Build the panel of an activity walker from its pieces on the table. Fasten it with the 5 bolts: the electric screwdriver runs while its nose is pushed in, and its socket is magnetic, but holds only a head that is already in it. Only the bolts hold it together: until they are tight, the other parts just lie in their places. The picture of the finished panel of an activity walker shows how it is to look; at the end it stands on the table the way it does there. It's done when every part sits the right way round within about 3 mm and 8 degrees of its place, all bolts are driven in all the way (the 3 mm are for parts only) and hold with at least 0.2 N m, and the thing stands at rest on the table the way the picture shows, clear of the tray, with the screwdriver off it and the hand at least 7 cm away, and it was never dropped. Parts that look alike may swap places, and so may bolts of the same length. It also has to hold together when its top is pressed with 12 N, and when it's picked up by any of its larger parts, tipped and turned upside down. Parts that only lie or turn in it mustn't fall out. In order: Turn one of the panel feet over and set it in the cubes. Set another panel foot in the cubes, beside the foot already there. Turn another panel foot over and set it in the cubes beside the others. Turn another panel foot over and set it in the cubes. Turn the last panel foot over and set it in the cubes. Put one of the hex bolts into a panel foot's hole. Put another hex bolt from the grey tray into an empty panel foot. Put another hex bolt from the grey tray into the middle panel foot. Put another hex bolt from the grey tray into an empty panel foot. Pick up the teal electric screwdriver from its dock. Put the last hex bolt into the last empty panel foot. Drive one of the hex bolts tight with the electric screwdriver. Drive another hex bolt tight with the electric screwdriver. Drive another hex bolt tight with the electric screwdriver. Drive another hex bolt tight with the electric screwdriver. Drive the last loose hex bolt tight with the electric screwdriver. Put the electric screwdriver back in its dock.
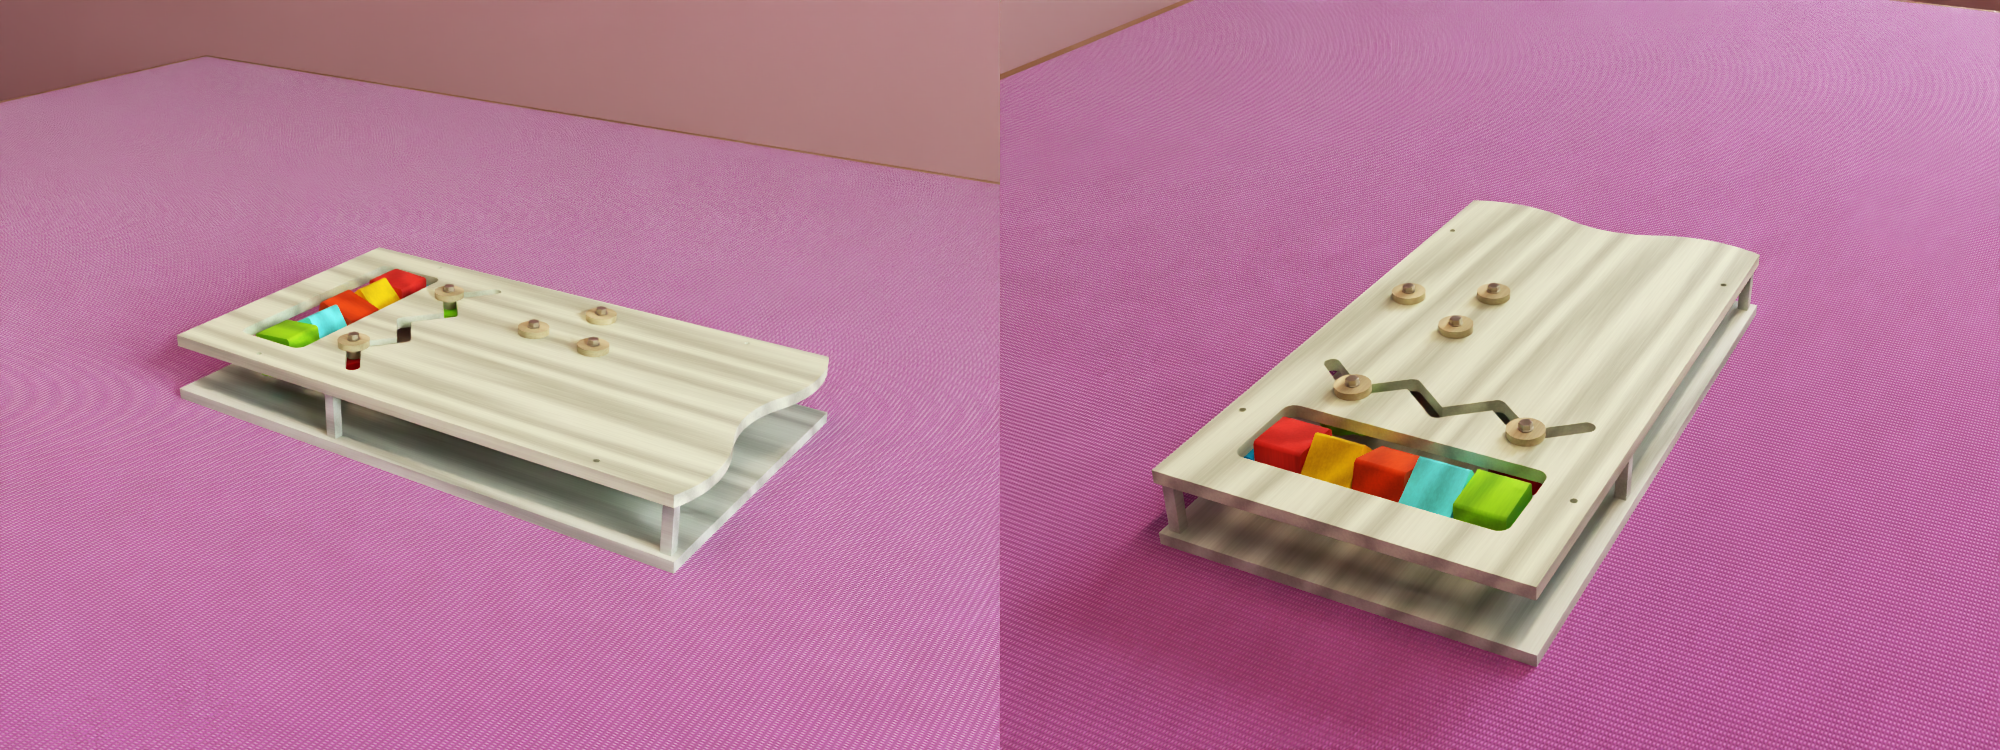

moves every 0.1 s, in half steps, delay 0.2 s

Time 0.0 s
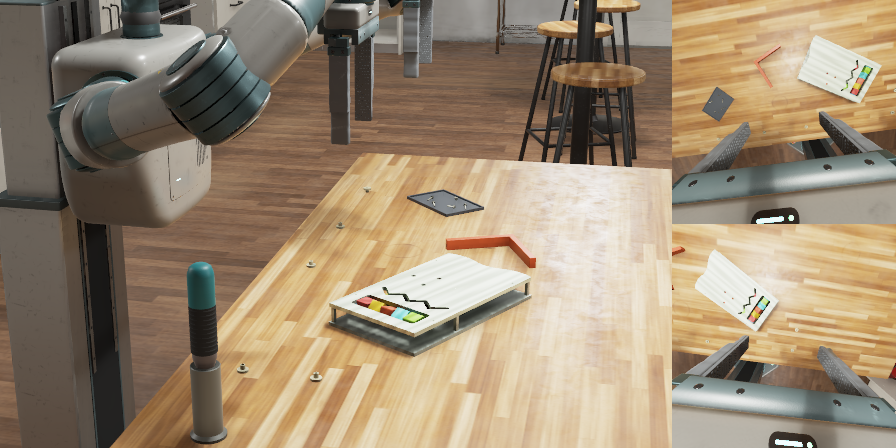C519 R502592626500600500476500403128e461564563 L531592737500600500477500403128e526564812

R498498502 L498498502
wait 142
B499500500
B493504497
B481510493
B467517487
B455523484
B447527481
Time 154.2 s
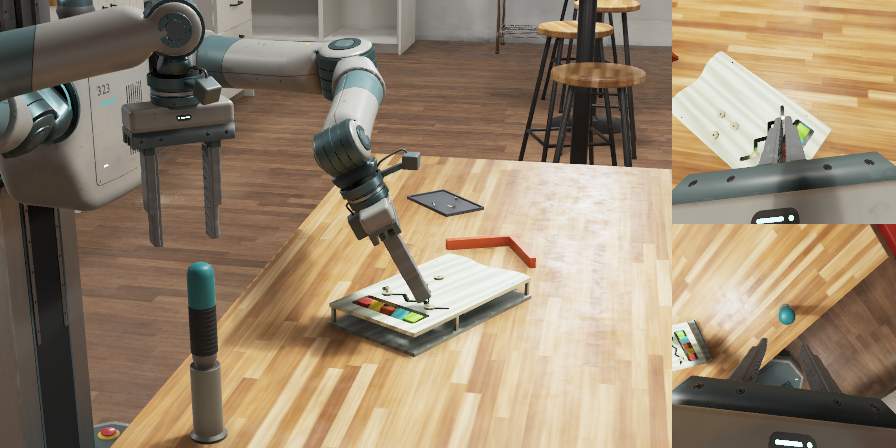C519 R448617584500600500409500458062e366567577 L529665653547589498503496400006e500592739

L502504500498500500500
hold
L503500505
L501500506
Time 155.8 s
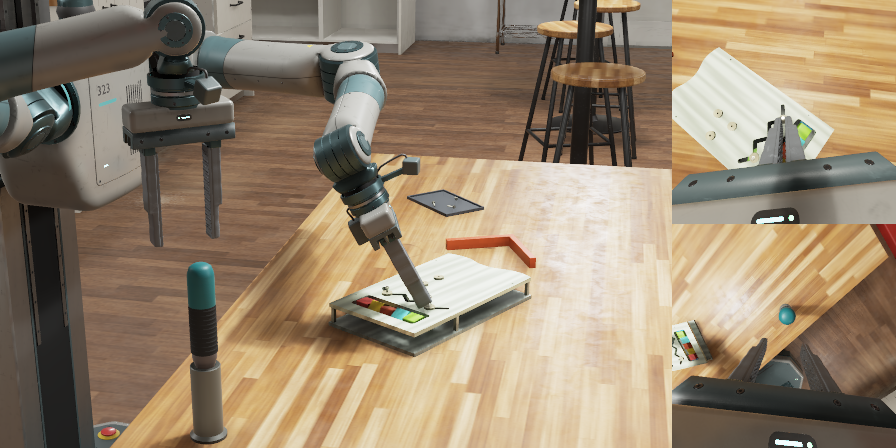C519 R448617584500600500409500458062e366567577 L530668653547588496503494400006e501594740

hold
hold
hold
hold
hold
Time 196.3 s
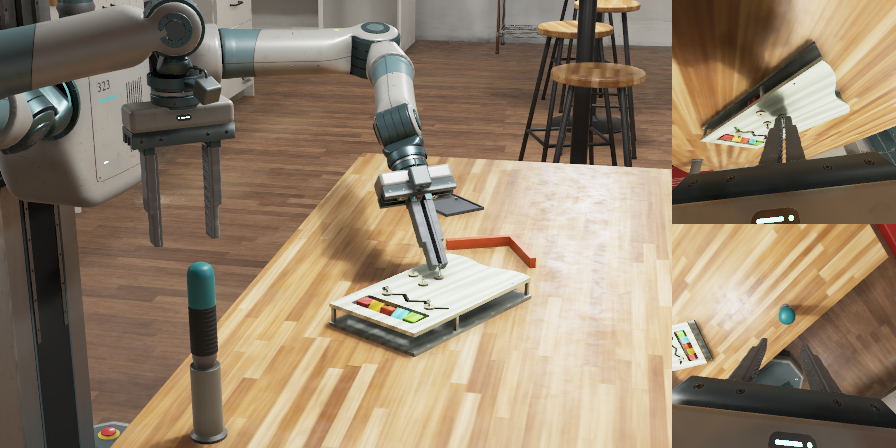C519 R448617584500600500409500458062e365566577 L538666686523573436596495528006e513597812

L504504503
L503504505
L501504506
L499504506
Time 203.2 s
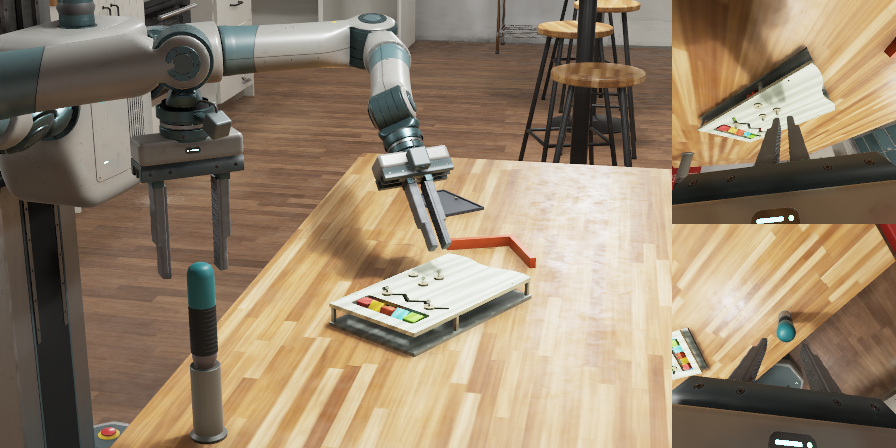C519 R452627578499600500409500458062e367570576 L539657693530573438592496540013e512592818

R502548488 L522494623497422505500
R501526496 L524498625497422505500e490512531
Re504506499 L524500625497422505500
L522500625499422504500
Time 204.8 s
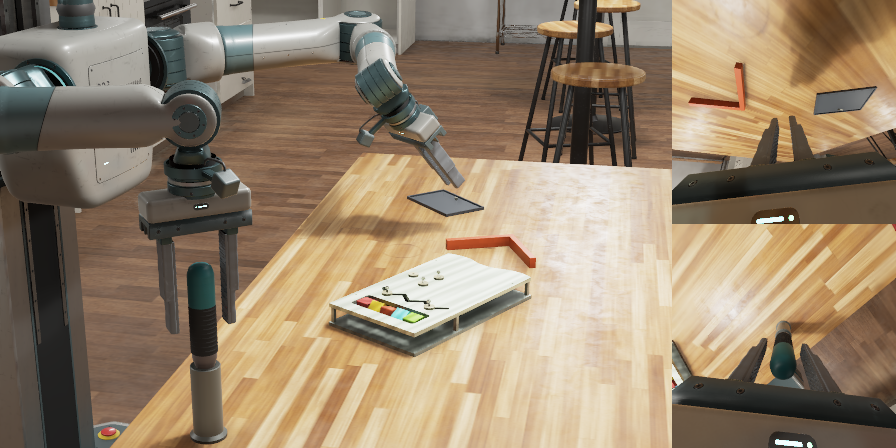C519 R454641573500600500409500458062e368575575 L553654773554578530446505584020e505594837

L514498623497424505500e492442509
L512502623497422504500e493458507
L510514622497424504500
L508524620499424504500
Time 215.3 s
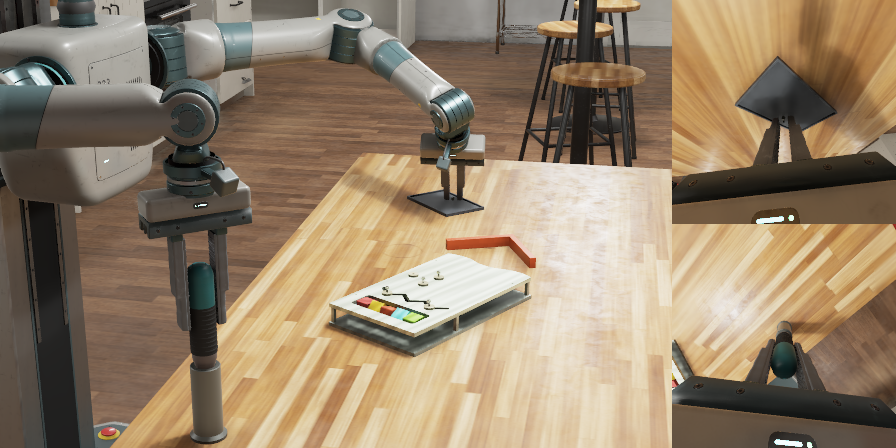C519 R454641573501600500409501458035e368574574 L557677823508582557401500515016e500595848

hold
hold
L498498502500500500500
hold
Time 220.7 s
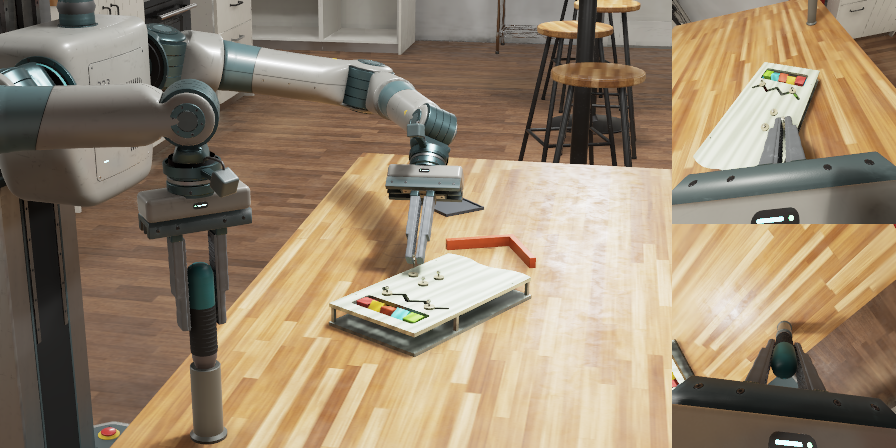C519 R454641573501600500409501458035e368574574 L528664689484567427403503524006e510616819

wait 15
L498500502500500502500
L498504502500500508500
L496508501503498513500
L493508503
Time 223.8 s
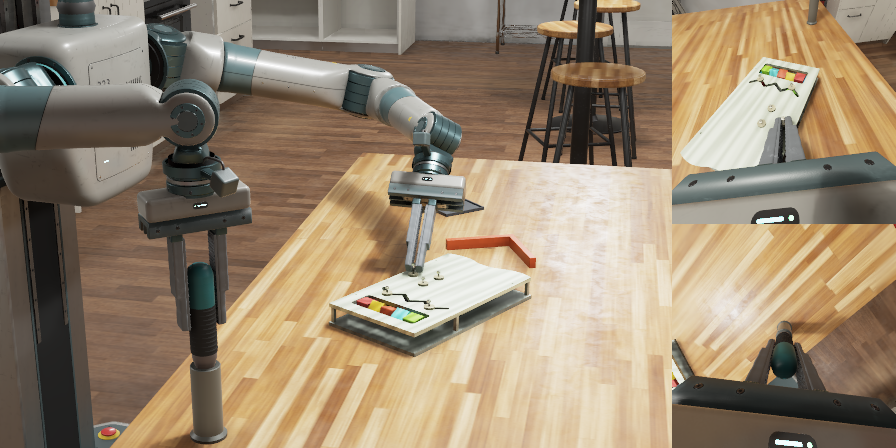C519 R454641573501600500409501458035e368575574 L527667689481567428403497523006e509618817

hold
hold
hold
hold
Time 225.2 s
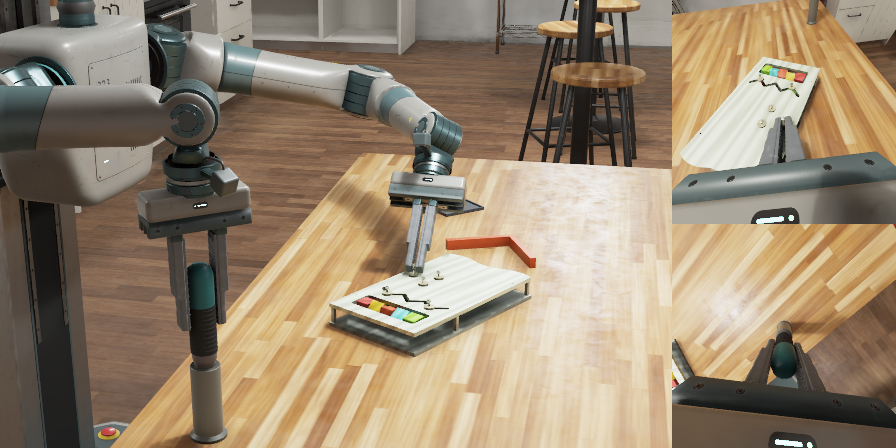C519 R454641573501600500409501458035e368575574 L528668689481567428403496523006e510618817

hold
hold
hold
hold
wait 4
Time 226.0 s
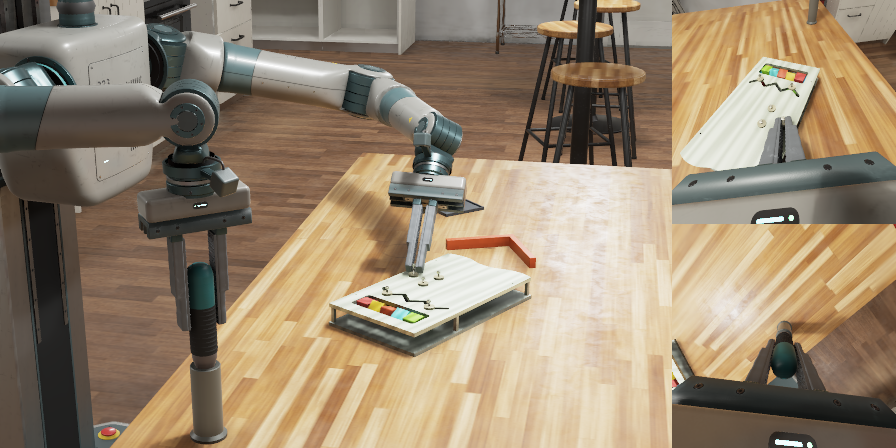C519 R454641573501600500409501458035e368575574 L528668689481567428403496523006e510618817

hold
hold
L498498502500500500514
L498498502500500500507
hold
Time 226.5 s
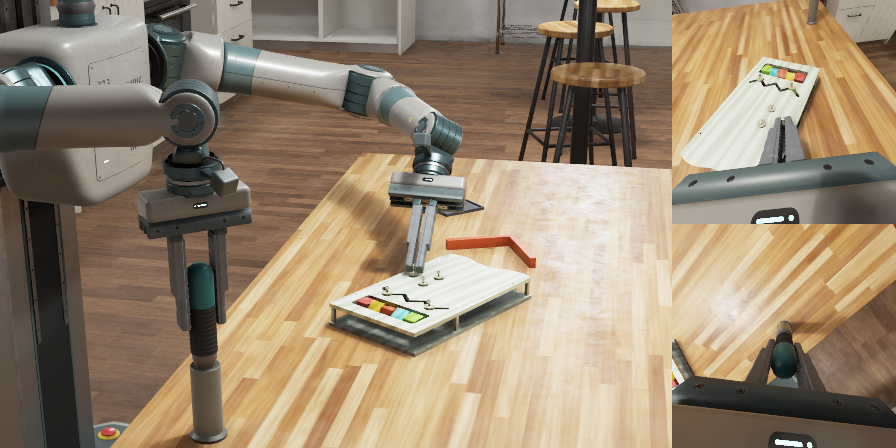C519 R454641573501600500409501458035e368575574 L528668689481567428403496523006e510618817

hold
R498494502 L500494502
R498474502 L500472502
R498448502 L506448499498498500500
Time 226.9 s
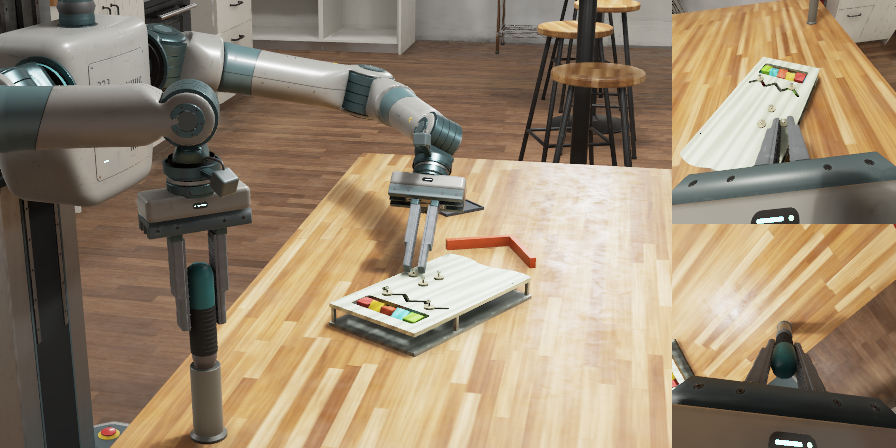C519 R454641573501600500409501458035e368575574 L528668689481567428403496523013e510618817

R498412502 L529426496496492497500
R499384504e514456511 L557424491495486497500
R502366502 L587450483492482498500
R504358503 L605486476490480498494
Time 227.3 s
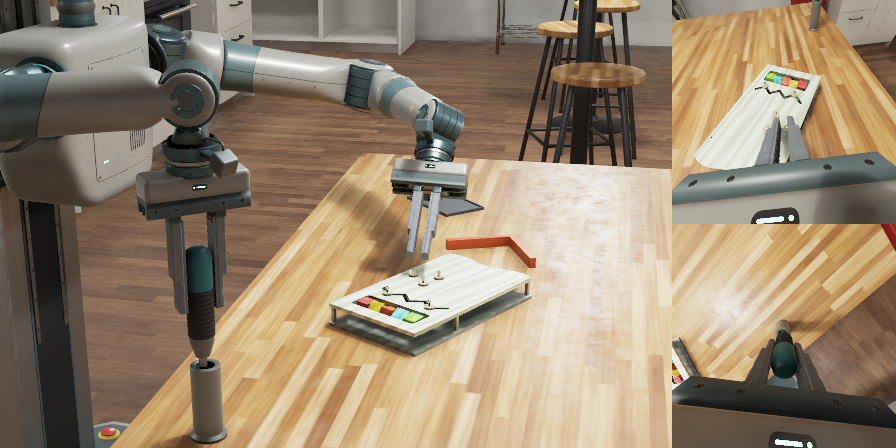C519 R454633573500600500409500458035e368573575 L530660688483566427402497521013e510615817

R514360513 L605528476490480498500
R527374528e548432524 L592554480491482496500
R552406557 L559562490
R573442582 L531556498
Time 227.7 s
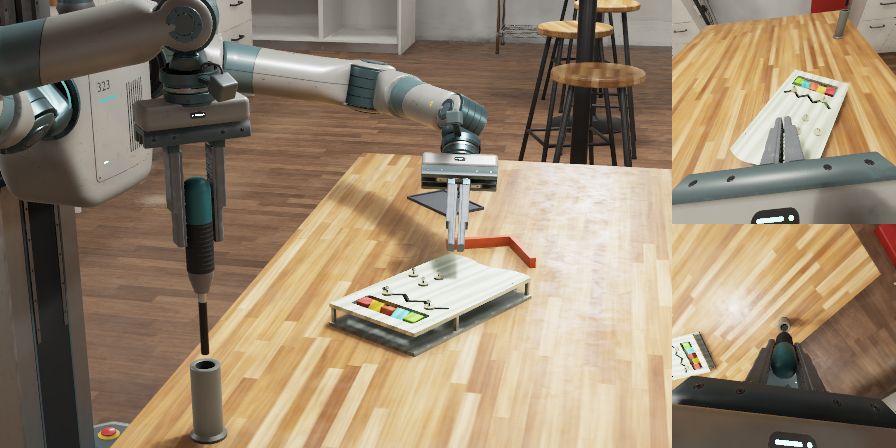C519 R455611573500600501409500458035e371564577 L546658684491563423401499511004e511615812

R588476598 L512540502
R593498605e595460534 L504526503
R595510605 L501514504
R597516607 L500508502
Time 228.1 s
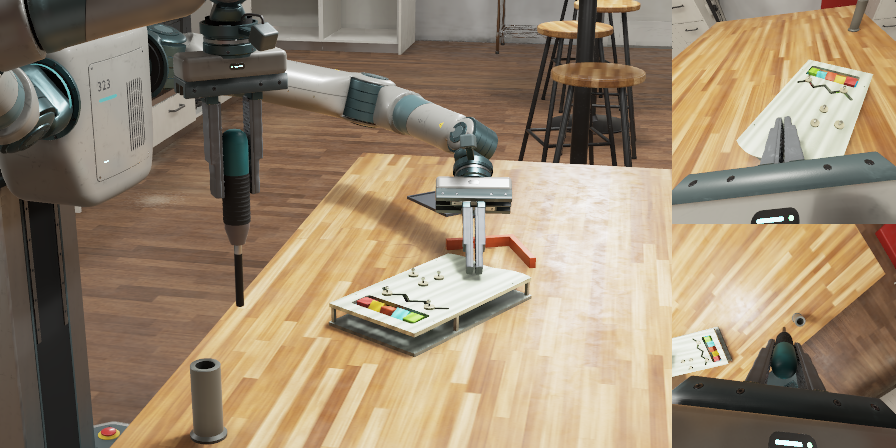C519 R467601586500600500409500458035e382555582 L552667683494561421400500507004e511621809

R595518607e601476543 L497506504
R593518607
R593518607
R595518607e607486558
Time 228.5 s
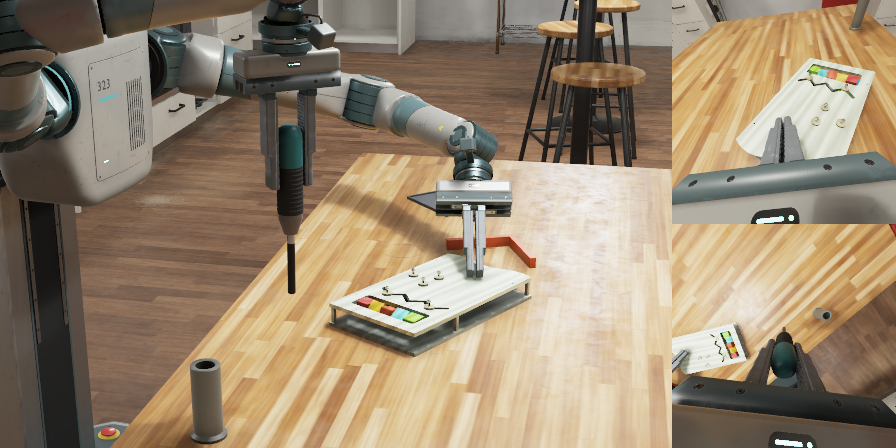C519 R483604603499600500409500458035e398549587 L553668683495561421400500507004e510622809

R595518605
R595518603
R594516601
R594514599e604502580
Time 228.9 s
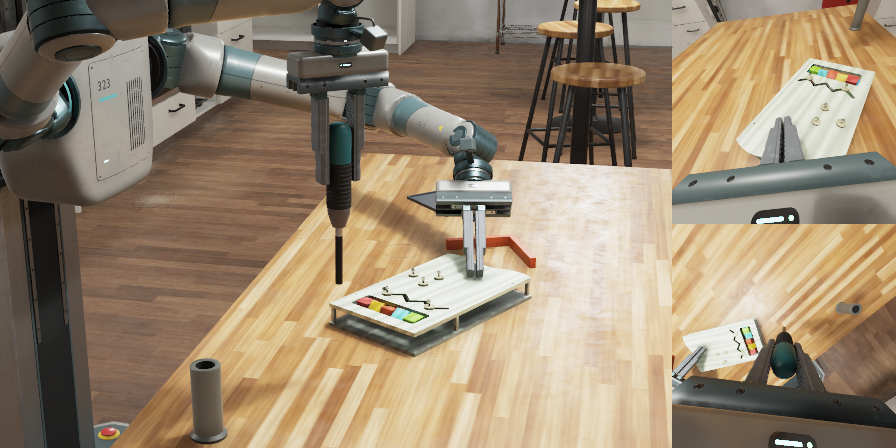C519 R499608620499600500409499458035e415546596 L553668683495561421400500507004e510622809

R594516599
R594520601
R590530600
R582540596
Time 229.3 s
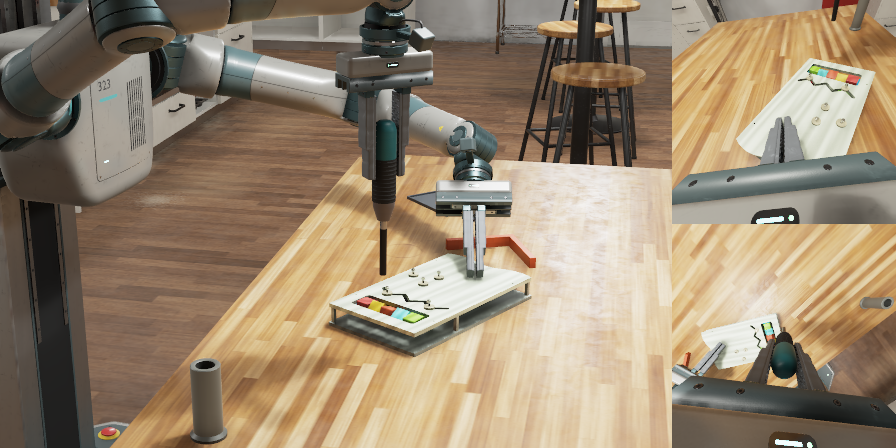C519 R515611636499600500409499458035e431546609 L553668683495561421400500507004e510622809

R566554579e575534572
R549564559
R528560532
R511548515
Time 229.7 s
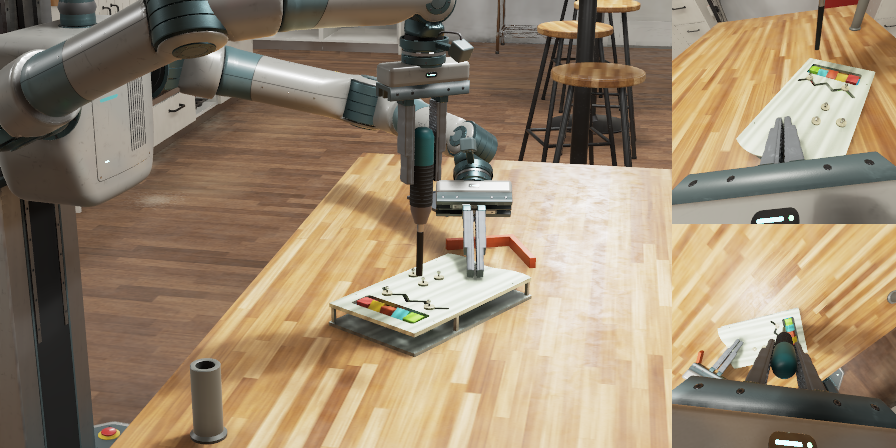C519 R528619651499600500409499458035e446551622 L553668684495561421400500507004e510622809

R502526502
hold
hold
hold
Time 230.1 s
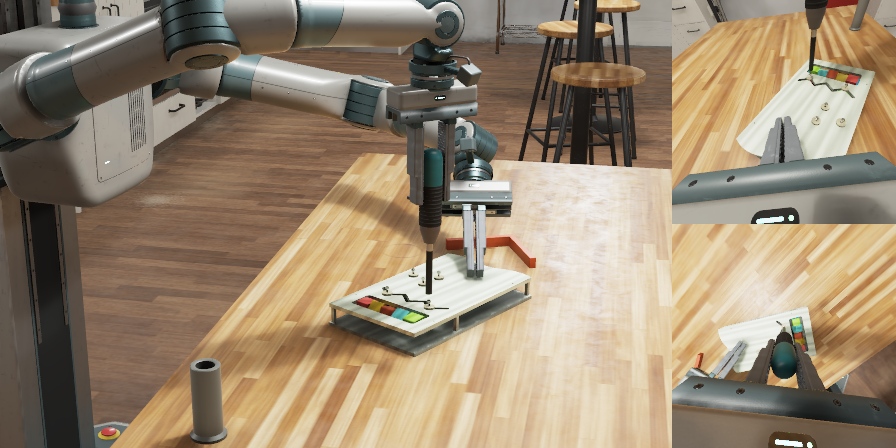C519 R531627654500600500409500458035e451555625 L553668684495561421400500507004e510622809

hold
hold
hold
hold
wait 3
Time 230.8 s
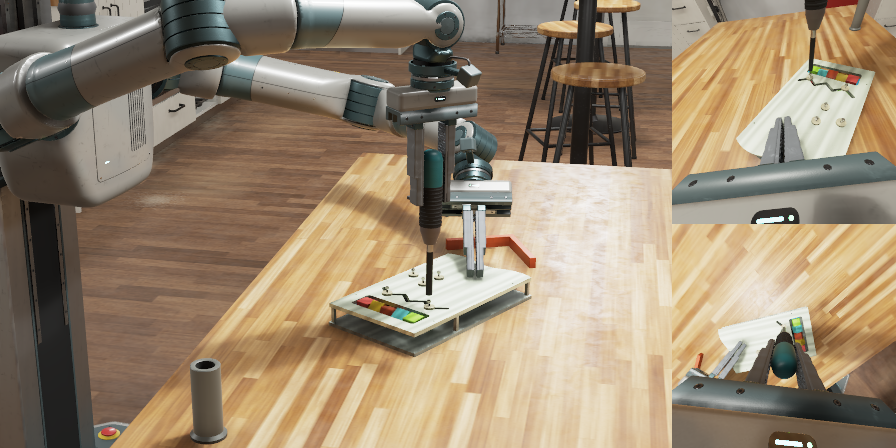C519 R531627654500600500409500458035e451555625 L553668684495561421400500507004e510622809

hold
hold
hold
hold
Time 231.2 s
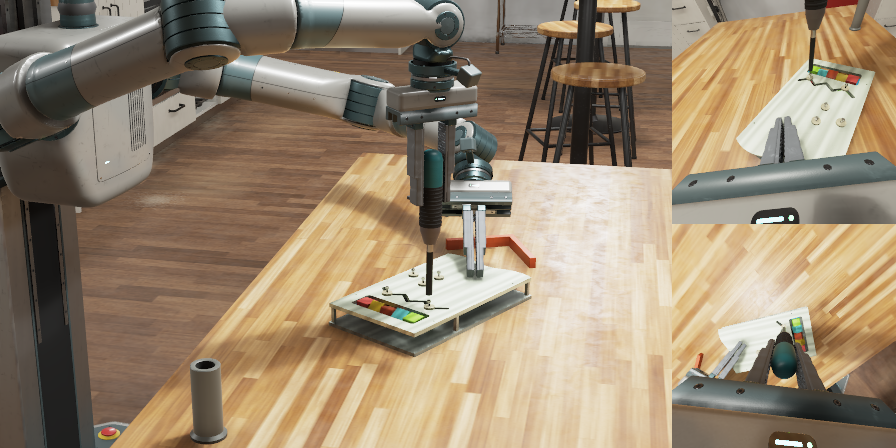C519 R531627654500600500409500458035e451555625 L553668684495561421400500507004e510622809

hold
hold
hold
hold
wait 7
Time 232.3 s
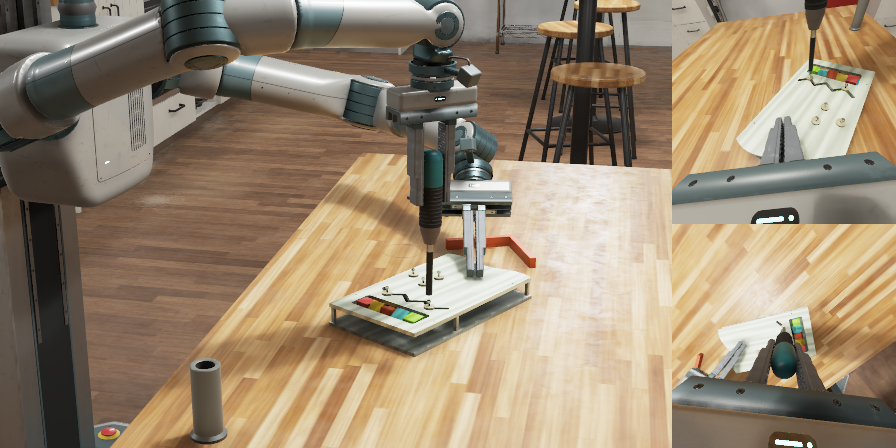C519 R531627654500600500409500458035e451555625 L553668684495561421400500507004e510622809

hold
hold
hold
hold
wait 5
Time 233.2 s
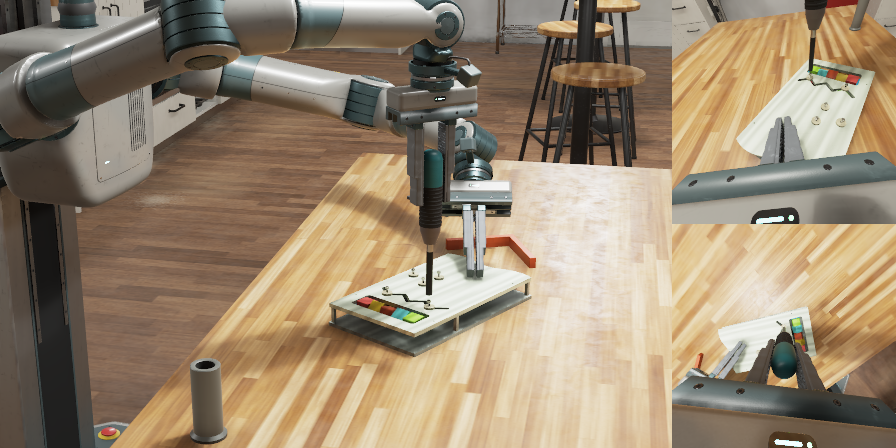C519 R531627654500600500409500458035e451555625 L553668684495561421400500507004e510622809

hold
hold
hold
hold
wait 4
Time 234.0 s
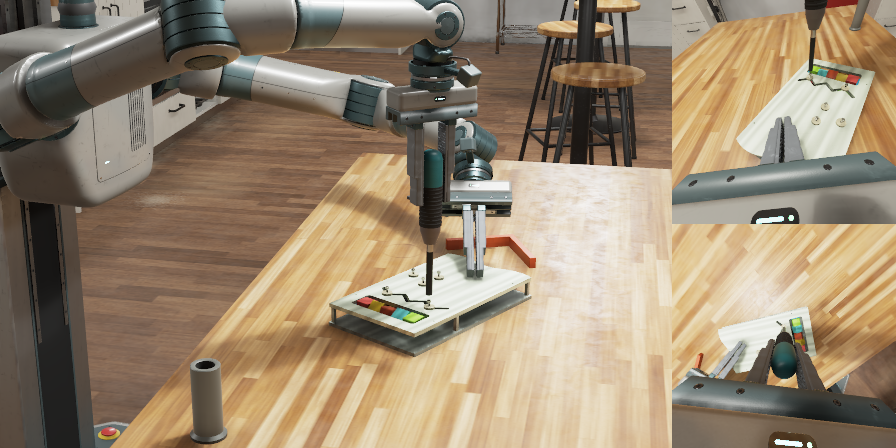C519 R531627654500600500409500458035e451555625 L553668684495561421400500507004e510622809

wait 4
R498500500
R500506500
R502512500
R502514500
R500514500
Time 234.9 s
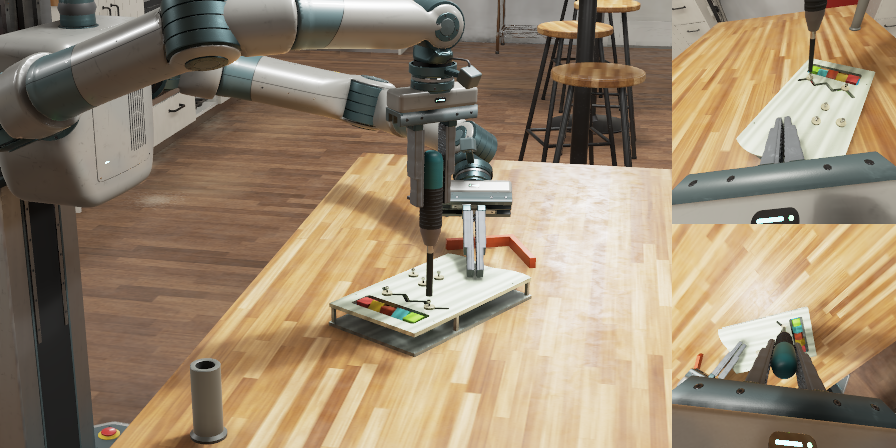C519 R531628654500600500409500458035e451555625 L553668684495561421400500507004e510622809

R498514500
R498516500
R498514500
hold
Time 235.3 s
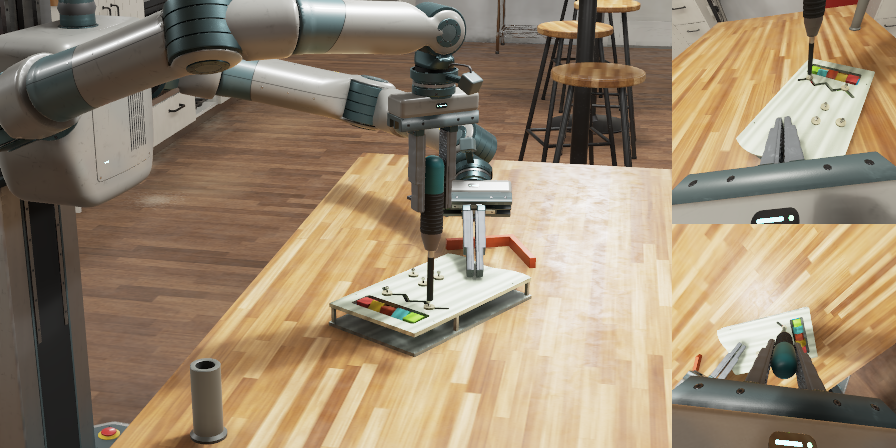C519 R531630654500600500409500458035e451557625 L553668684495561421400500507004e510622809

hold
hold
hold
R498498500
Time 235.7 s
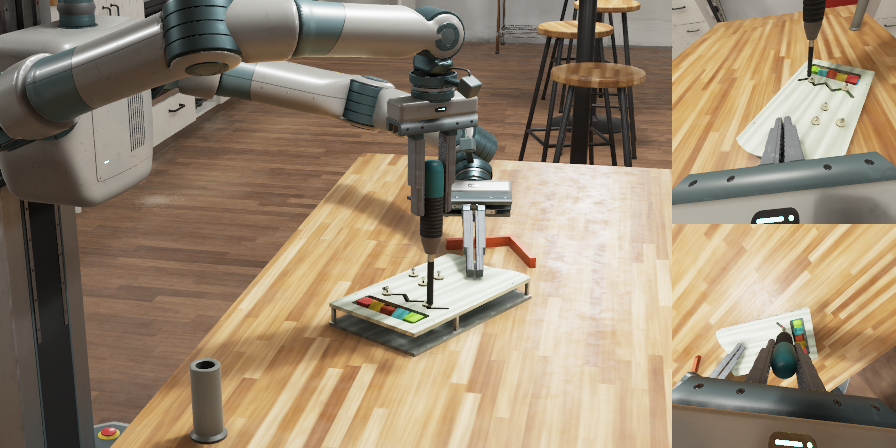C519 R531631654500600500409500458035e451557625 L553668684495561421400500507004e510622809

R498504500
R498508500
R498514500
R498514500
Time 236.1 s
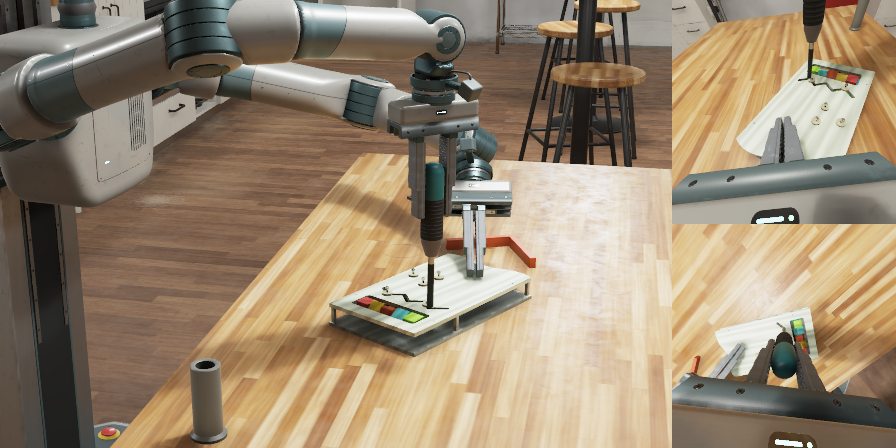C519 R532632654500600500409500458035e451558624 L553668684495561421400500507004e510622809

hold
hold
R498508500
R498510500
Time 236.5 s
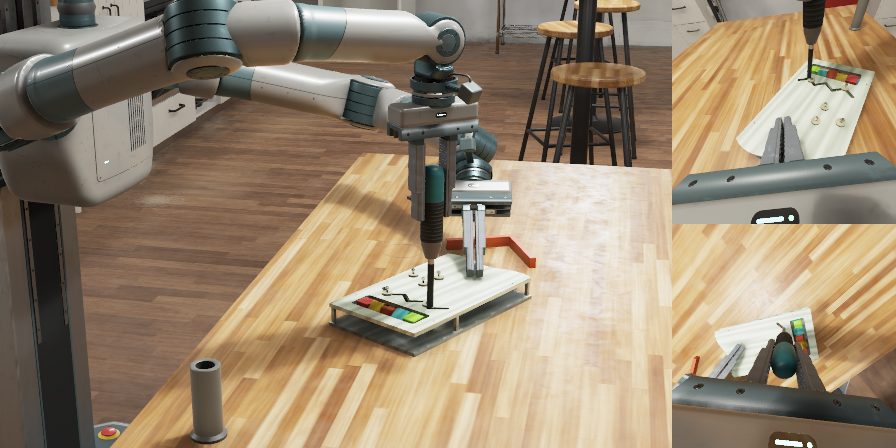C519 R532633654500600500409500458035e452558624 L553668684495561421400500507004e510622809

hold
hold
hold
hold
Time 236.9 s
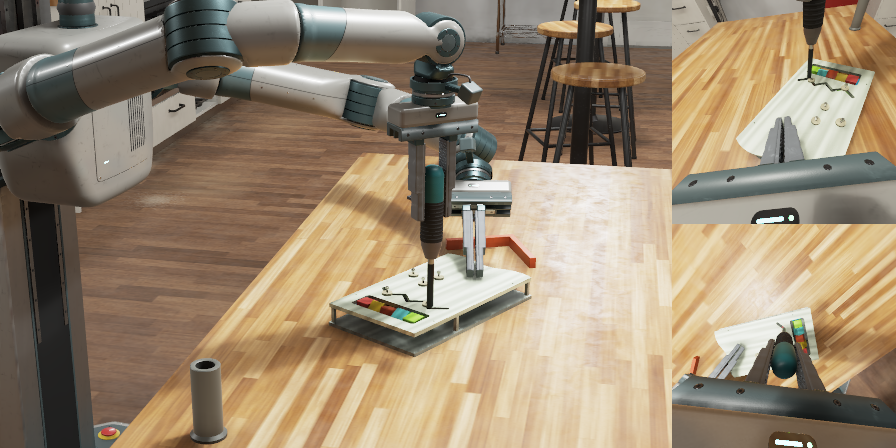C519 R531633654500600500409500458035e452558624 L553668684495561421400500507004e510622809

hold
hold
hold
hold
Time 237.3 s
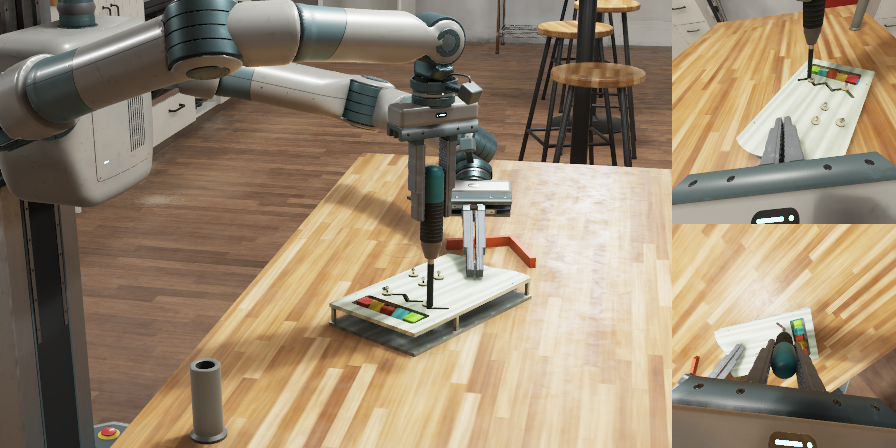C519 R531633654500600500409500458035e452558624 L553668684495561421400500507004e510622809

hold
hold
hold
hold
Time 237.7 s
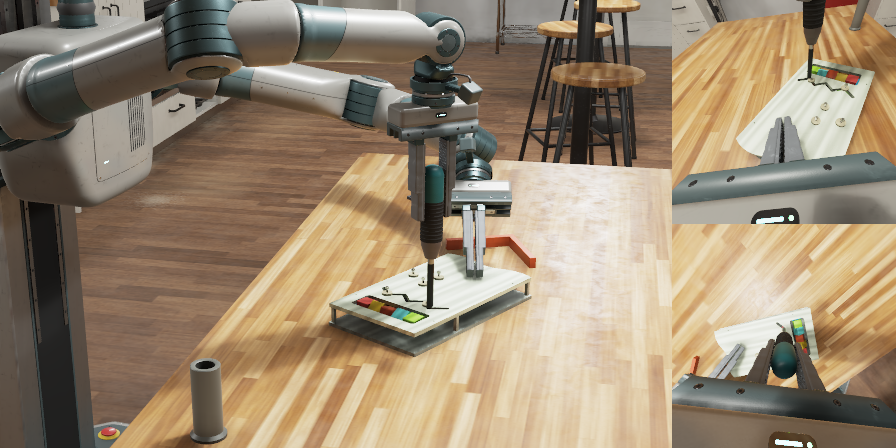C519 R531633654500600500409500458035e452558624 L553668684495561421400500507004e510622809

hold
Re519608469
hold
R498512498500502500500
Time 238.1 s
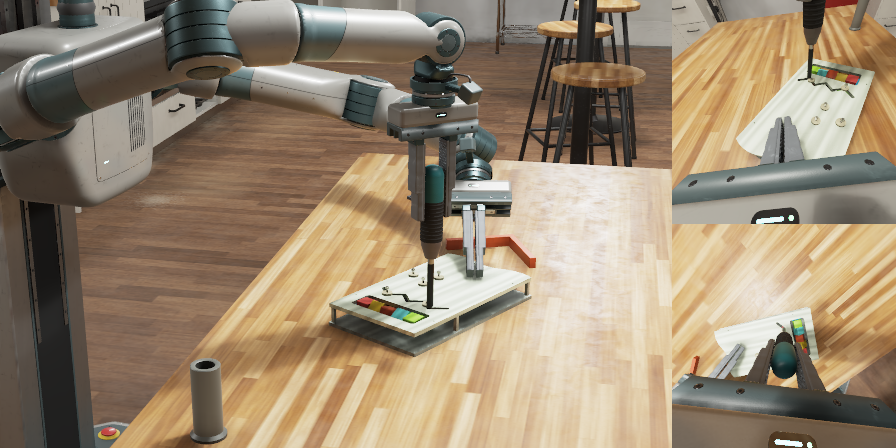C519 R531633654500600500409500458035e452558624 L553668684495561421400500507004e510622809

hold
R497510495
R498508500
hold
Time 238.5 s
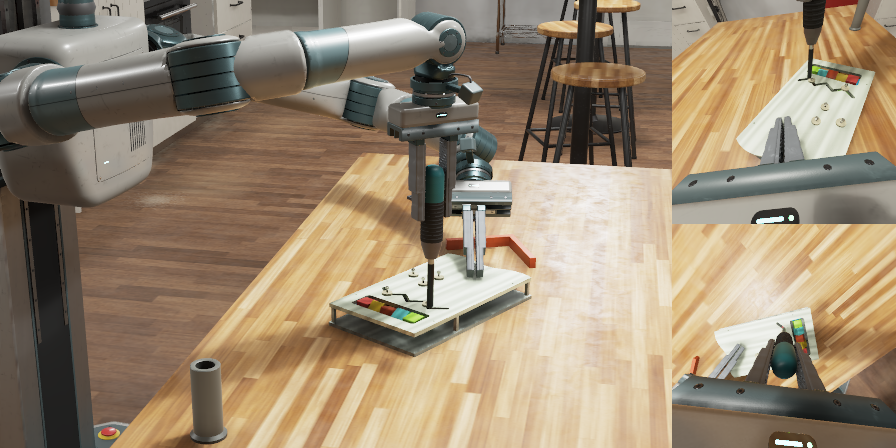C519 R532633654500600500409500458035e454571620 L553668684495561421400500507004e510622809

R498494500
R498466500
R498456502
R496462501
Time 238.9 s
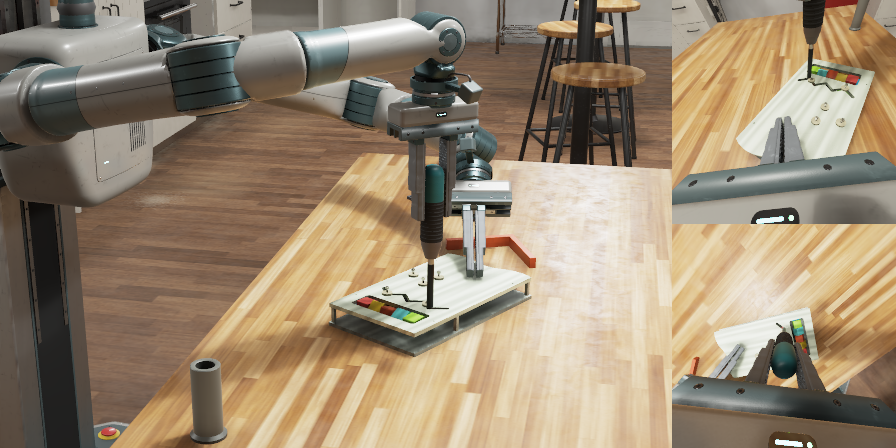C519 R532632654500600500409500458035e454571620 L553668684495561421400500507004e510622809

R493480503498498498500
R496494501
hold
R498498500500500500500
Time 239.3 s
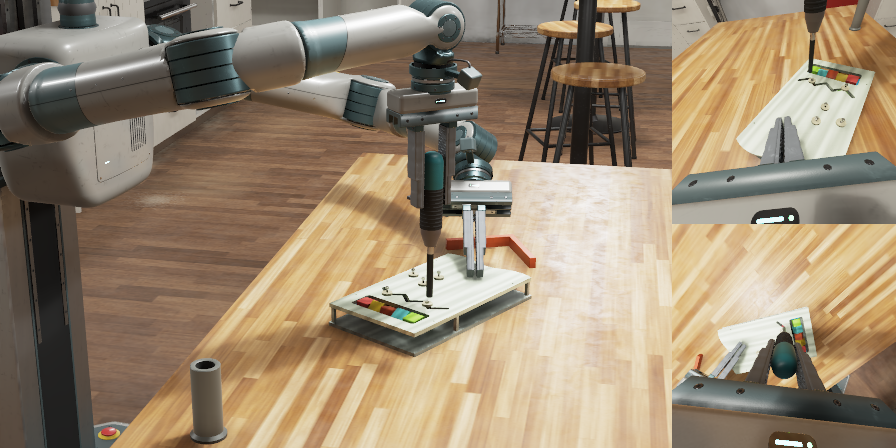C519 R531628654500600500409500458035e453568621 L553668684495561421400500507004e510622809

hold
hold
hold
hold
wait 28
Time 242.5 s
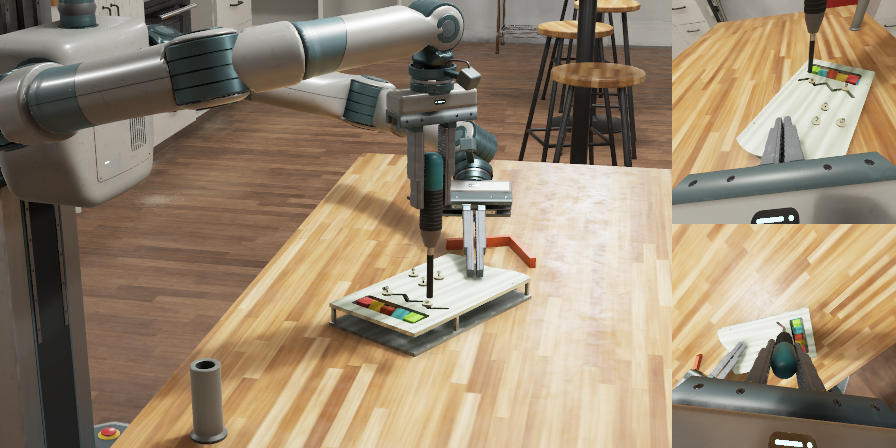C519 R531628654500600499409500458035e453568621 L553668684495561421400500507004e510622809

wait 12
R498500502
R498504502
R498510502
R498512502
R498514502
R498514502
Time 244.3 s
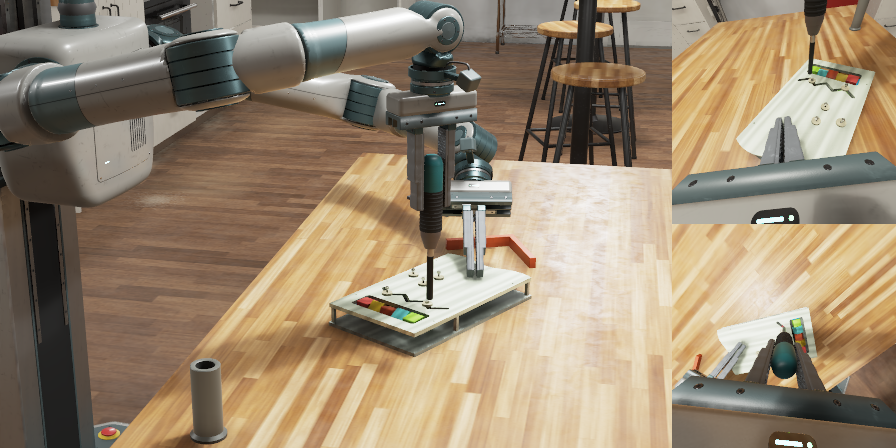C519 R531629654500600499409500458035e453569620 L553668684495561421400500507004e510622809

R498514500
R498514500
R498516500
hold
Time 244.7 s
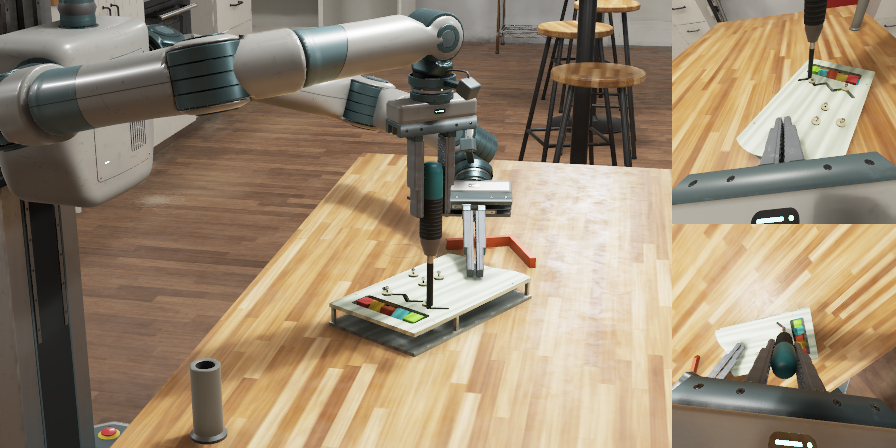C519 R531632654500600499409500458035e453570620 L553668684495561421400500507004e510622809

hold
hold
R498506502
R498508502
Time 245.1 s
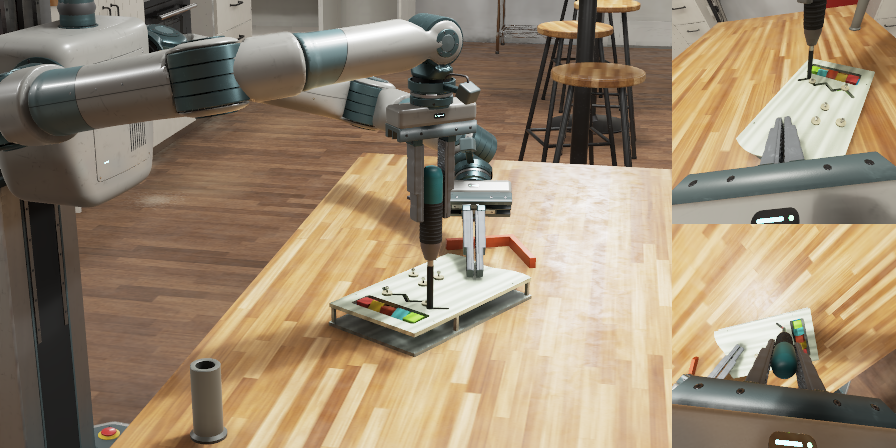C519 R531633654501600499409500458035e453571620 L553668684495561421400500507004e510622809

R496510497
hold
hold
R498510500
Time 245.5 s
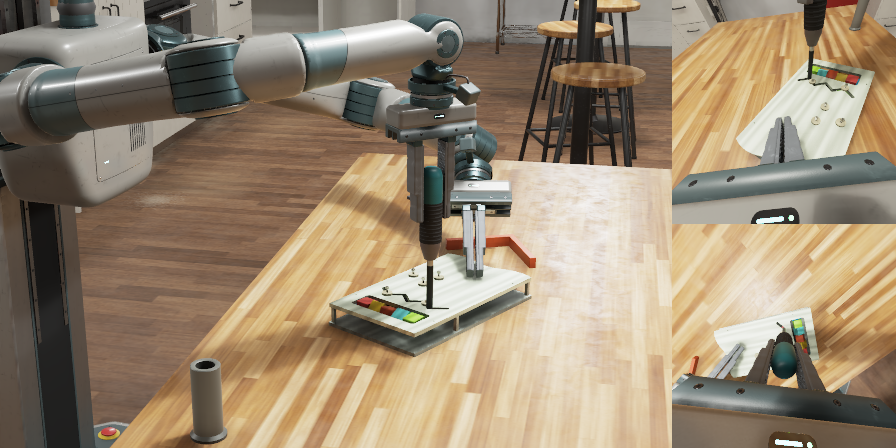C519 R531634654501600500409501458035e453571620 L553668684495561421400500507004e510622809

hold
hold
hold
R498510500
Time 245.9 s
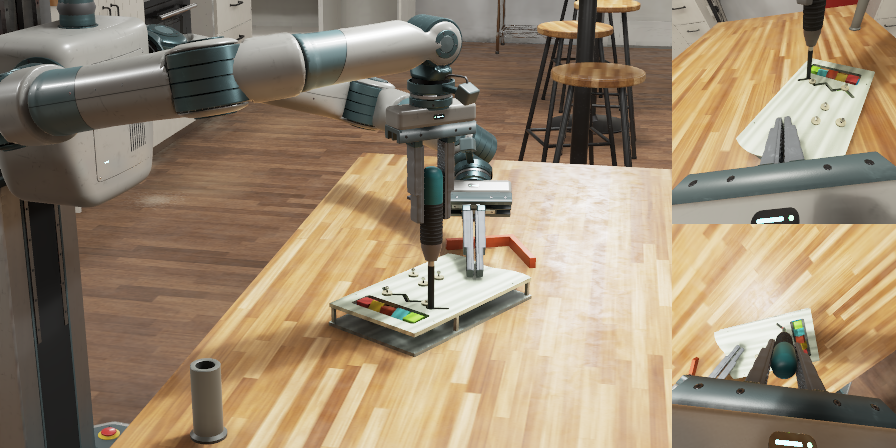C519 R531634654502600499409501458035e453571619 L553668684495561421400500507004e510622809

hold
hold
R500512502
hold
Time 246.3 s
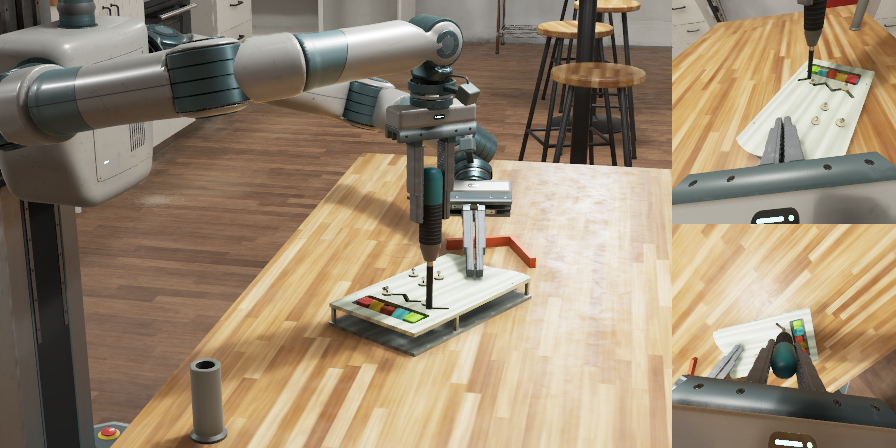C519 R531634654500600499409500458035e453571620 L552668684495561421400500507004e510622809

hold
hold
R498510500
hold
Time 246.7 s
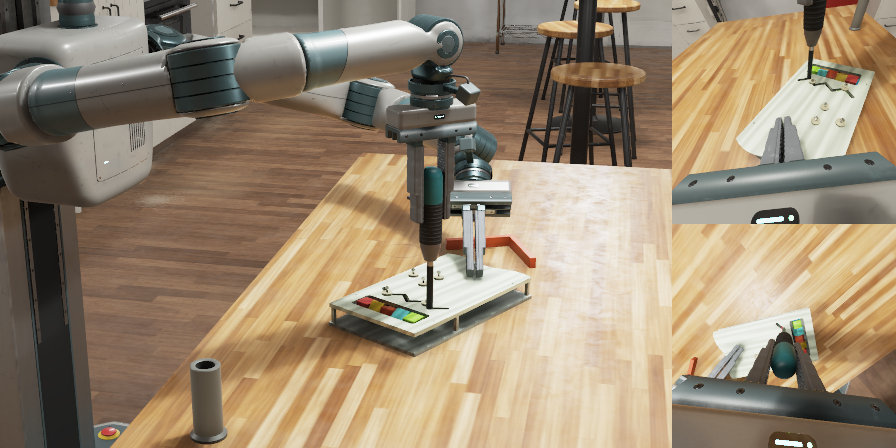C519 R531634654500600499409500458034e454571620 L552668684495561421400500507004e510622809

hold
hold
Re513560497
hold
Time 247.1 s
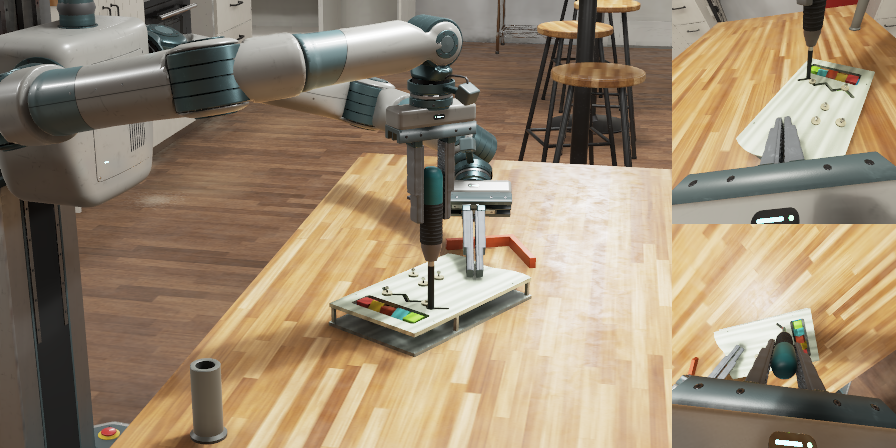C519 R531634654501600499409500458035e453571620 L553668684495561421400500507004e510622809

hold
hold
hold
R496504501
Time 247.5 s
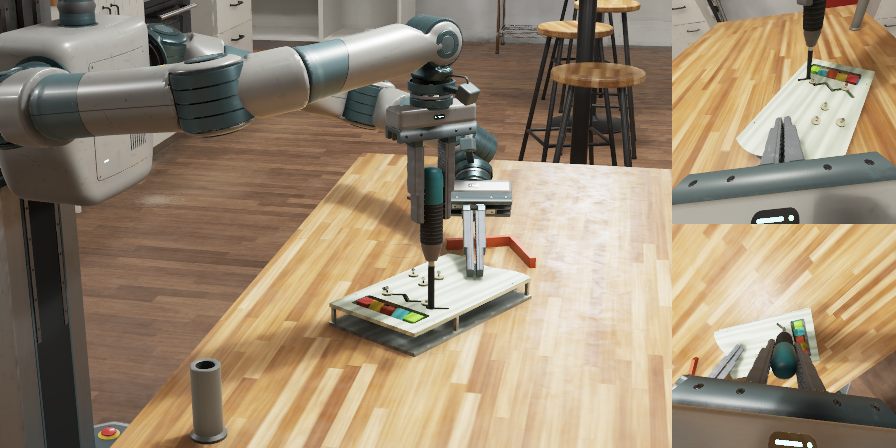C519 R531634654501600499409500458035e454577619 L553668684495561421400500507004e510622809

R496478501
R495452503
R498454502
R498468500502500500500
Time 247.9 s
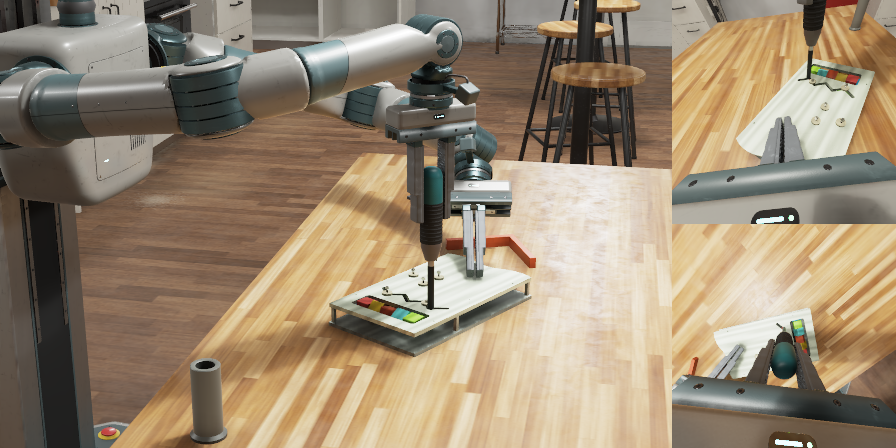C519 R531633654501600499409500458035e454577619 L553668684495561421400500507004e510622809

R496488499
hold
hold
hold
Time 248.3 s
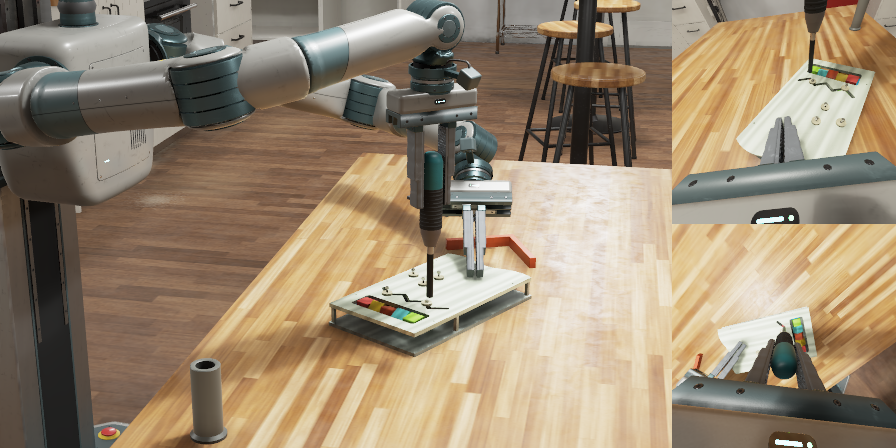C519 R531628654500600500409500458035e454575620 L553668684495561421400500507004e510622809

hold
hold
hold
hold
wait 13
